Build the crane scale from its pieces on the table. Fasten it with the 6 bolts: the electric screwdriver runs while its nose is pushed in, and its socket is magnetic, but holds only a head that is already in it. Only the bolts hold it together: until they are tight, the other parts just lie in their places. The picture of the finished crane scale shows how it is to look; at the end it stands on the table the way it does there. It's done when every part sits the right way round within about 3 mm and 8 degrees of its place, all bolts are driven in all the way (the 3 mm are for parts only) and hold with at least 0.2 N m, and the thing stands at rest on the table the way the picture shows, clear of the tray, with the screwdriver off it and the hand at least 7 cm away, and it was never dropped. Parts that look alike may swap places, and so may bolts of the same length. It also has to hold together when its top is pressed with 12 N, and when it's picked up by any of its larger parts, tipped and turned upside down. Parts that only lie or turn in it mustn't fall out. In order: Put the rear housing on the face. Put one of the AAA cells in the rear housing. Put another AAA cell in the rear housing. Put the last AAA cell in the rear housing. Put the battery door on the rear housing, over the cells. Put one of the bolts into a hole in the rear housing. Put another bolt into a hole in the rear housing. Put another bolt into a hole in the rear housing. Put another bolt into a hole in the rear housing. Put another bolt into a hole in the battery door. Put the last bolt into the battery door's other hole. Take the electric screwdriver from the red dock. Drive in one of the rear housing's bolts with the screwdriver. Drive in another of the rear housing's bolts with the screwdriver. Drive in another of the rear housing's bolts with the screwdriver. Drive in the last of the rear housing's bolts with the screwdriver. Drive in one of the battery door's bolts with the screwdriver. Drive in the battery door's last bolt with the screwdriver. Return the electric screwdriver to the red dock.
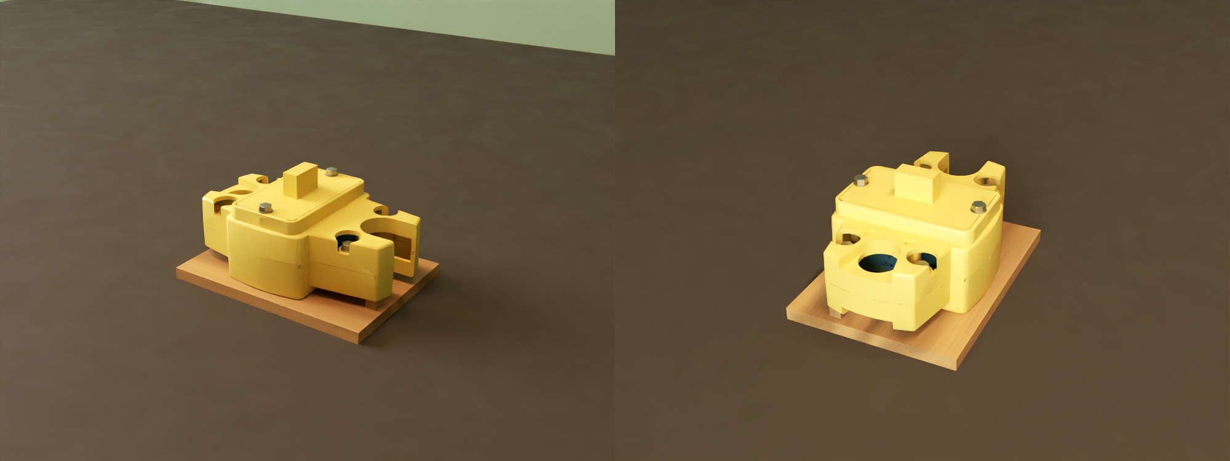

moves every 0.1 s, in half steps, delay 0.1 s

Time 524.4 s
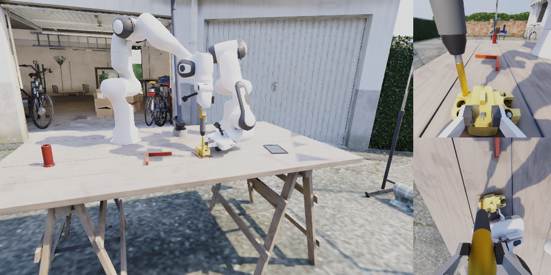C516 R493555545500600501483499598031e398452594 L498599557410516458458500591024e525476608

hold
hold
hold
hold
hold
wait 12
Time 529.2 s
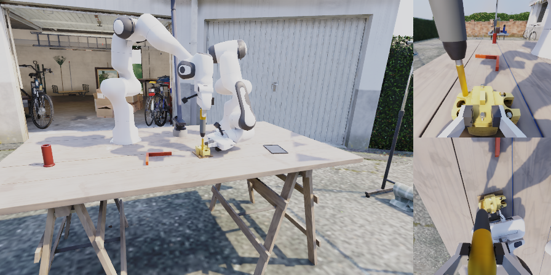C516 R493557545499600501483499598031e398452593 L498599557410516458458500591024e525476608

R497508501
hold
hold
R500508500
hold
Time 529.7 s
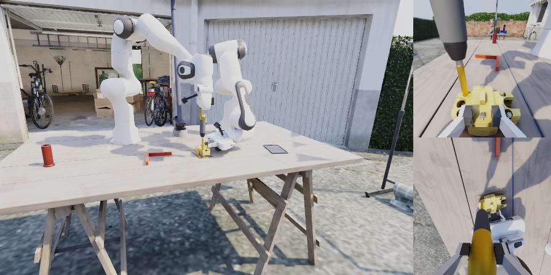C516 R493557545500600501483499598031e398452593 L498599557410516458458500591024e525476608

hold
hold
R498508499
hold
hold
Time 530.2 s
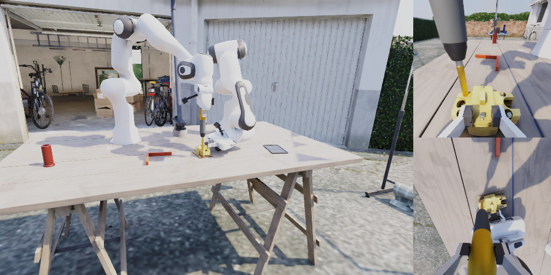C516 R493557545500600501482499598031e398452593 L498599557410516458458500591024e525476608

hold
hold
hold
hold
hold
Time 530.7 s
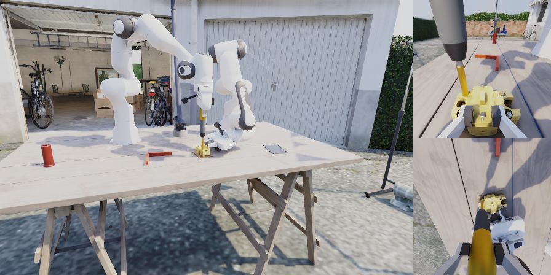C516 R493557545500600501482499598031e398452593 L498599557410516458458500591024e525476608

hold
hold
hold
hold
hold
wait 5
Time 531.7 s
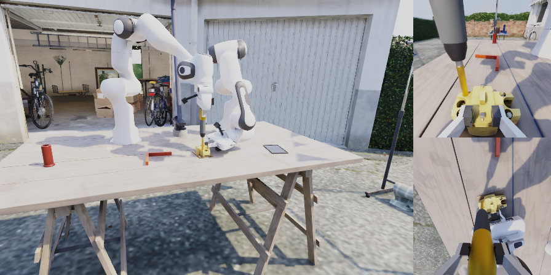C516 R493557545500600501482499598031e398452593 L498599557410516458458500591024e525476608

hold
hold
hold
hold
hold
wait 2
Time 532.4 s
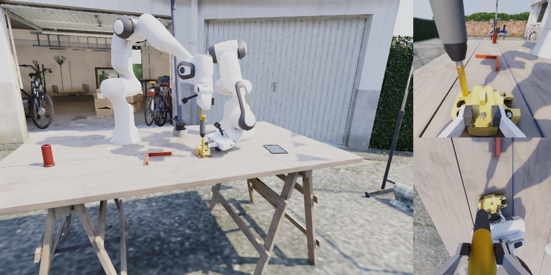C516 R493557545500600501482499598031e398452593 L498599557410516458458500591024e525476608

hold
hold
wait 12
R500506500
R500492500
R500474500
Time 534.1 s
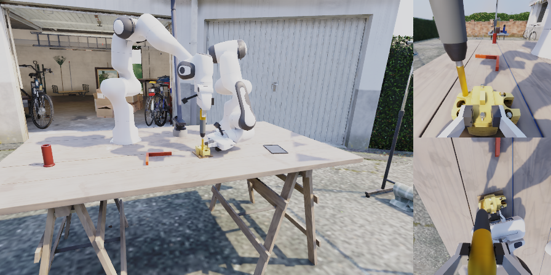C516 R493557545500600501483499598031e398452593 L498599557410516458458500591024e525476608

R499454502
R500436504
R503444528
R503466552
R505488568
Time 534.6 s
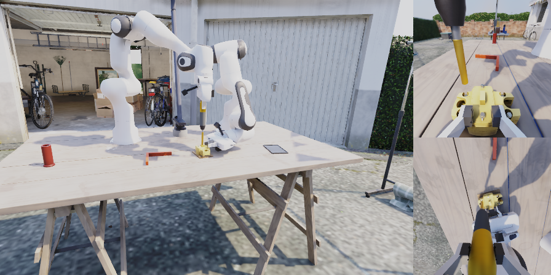C516 R493546549500600501483499598031e393450598 L498599557410516458458500591024e525476608

R505498568
R504508563
R502514554
R499520532
R500518515
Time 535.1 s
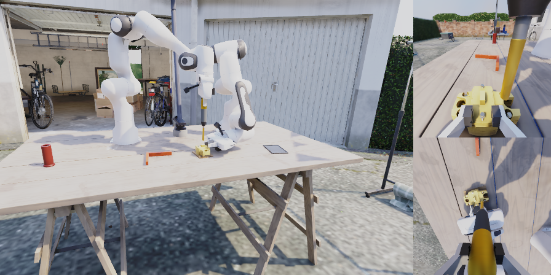C516 R494547565499600500483500598031e391449601 L498599557410516458458500591024e525476608

R498512504
R500504500
hold
hold
hold
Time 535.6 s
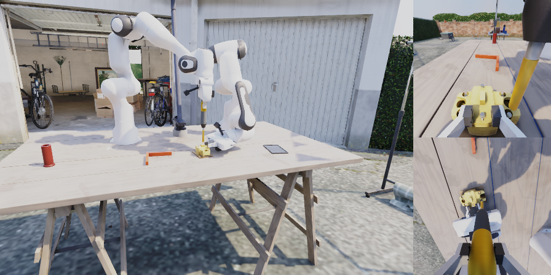C516 R494550566499600501483499598031e391449601 L498599557410516458458500591024e525476608

hold
hold
hold
hold
hold
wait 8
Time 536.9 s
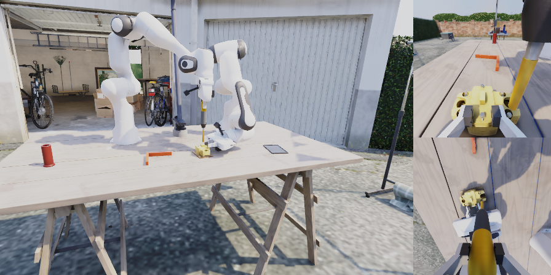C516 R494550566499600501483499598031e391449601 L498599557410516458458500591024e525476608

hold
hold
hold
hold
hold
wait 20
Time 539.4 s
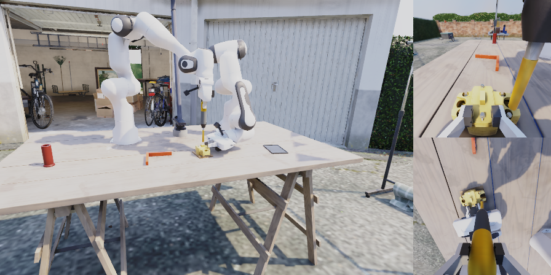C516 R494550566499600501483499598031e391449601 L498599557410516458458500591024e525476608

hold
hold
hold
hold
hold
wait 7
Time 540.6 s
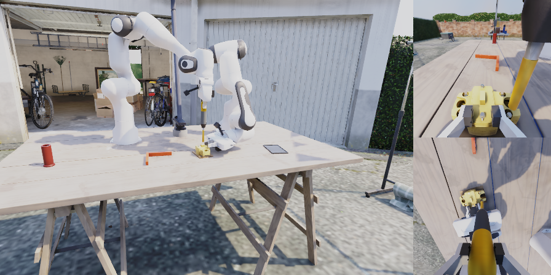C516 R494550566499600501483499598031e391449601 L498599557410516458458500591024e525476608

hold
hold
hold
hold
hold
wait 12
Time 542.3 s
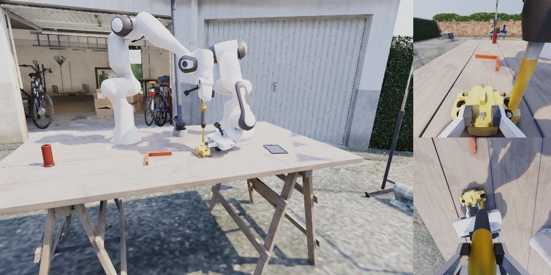C516 R494550566499600501483499598031e391449601 L498599557410516458458500591024e525476608

R502502501
R502508501
R499514502
R500516500
R500514500
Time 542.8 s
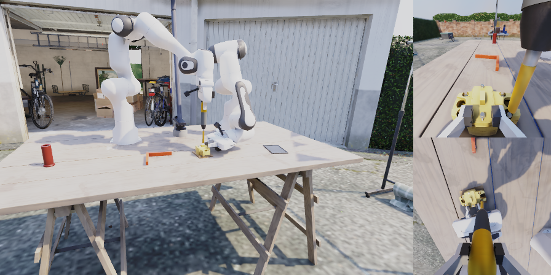C516 R494552566499600500483499598031e392450601 L498599557410516458458500591024e525476608

R500510500
R500506500
R500504500
R500502500
R501500498
